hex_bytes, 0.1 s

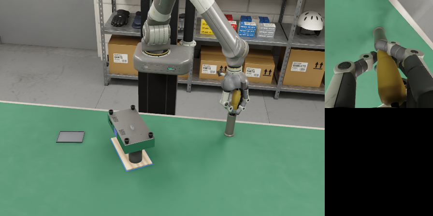R 336 877 1304, 10 99 -5, 86 -6 50, 19, tips 0 -12 176, 30 2 174, 0 29 179, -30 1 173. Base. Camera 1031, 2 56 83, 100 -3 0

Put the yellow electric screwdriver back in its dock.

80B7FD846800800800FA1800800800800800800800800800800800800800800800
